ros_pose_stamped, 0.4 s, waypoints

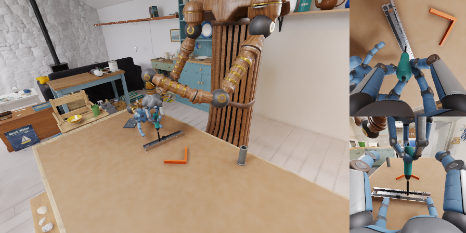R 602 -207 146, 9 100 0, 70 -7 -71, 190, tips 0 -105 179, 104 0 180, 0 105 180, -105 0 180. L 620 -120 201, 0 1 -100, -19 98 1, 6, tips 0 20 175, 12 -27 170, -15 -6 170, -10 12 172. Base. Camera 1161 658 737, -59 -65 -49, -71 70 -7
right_pose: {position: {x: 0.6017, y: -0.2073, z: 0.1459}, orientation: {x: -0.666, y: -0.240, z: -0.300, w: 0.640}}
right_gripper: {position: 0.1899}
right_thumb: {thumb_x: 0.0000, thumb_y: -0.1049, thumb_z: 0.1791}
right_index: {index_x: 0.1045, index_y: 0.0001, index_z: 0.1796}
right_middle: {middle_x: 0.0002, middle_y: 0.1047, middle_z: 0.1797}
right_ring: {ring_x: -0.1046, ring_y: 0.0000, ring_z: 0.1800}
left_pose: {position: {x: 0.6195, y: -0.1201, z: 0.2005}, orientation: {x: -0.096, y: 0.995, z: 0.004, w: 0.002}}
left_gripper: {position: 0.0065}
left_thumb: {thumb_x: 0.0000, thumb_y: 0.0199, thumb_z: 0.1751}
left_index: {index_x: 0.0121, index_y: -0.0269, index_z: 0.1703}
left_middle: {middle_x: -0.0152, middle_y: -0.0062, middle_z: 0.1699}
left_ring: {ring_x: -0.0102, ring_y: 0.0121, ring_z: 0.1720}
base: {forward: 0.0000, left: 0.0000, turn_left: 0.000}

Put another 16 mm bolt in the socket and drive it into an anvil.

right_pose: {position: {x: 0.6032, y: -0.1941, z: 0.1447}, orientation: {x: -0.665, y: -0.240, z: -0.300, w: 0.640}}
right_gripper: {position: 0.1891}
right_thumb: {thumb_x: 0.0000, thumb_y: -0.1054, thumb_z: 0.1791}
right_index: {index_x: 0.1040, index_y: 0.0001, index_z: 0.1796}
right_middle: {middle_x: 0.0002, middle_y: 0.1042, middle_z: 0.1797}
right_ring: {ring_x: -0.1042, ring_y: 0.0000, ring_z: 0.1800}
left_pose: {position: {x: 0.6191, y: -0.1203, z: 0.1980}, orientation: {x: -0.096, y: 0.995, z: 0.003, w: 0.001}}
left_gripper: {position: 0.0005}
left_thumb: {thumb_x: 0.0000, thumb_y: -0.0112, thumb_z: 0.1512}
left_index: {index_x: -0.0129, index_y: 0.0151, index_z: 0.1533}
left_middle: {middle_x: -0.0092, middle_y: -0.0022, middle_z: 0.1679}
left_ring: {ring_x: 0.0206, ring_y: 0.0005, ring_z: 0.1480}
base: {forward: 0.0001, left: 0.0000, turn_left: 0.000}
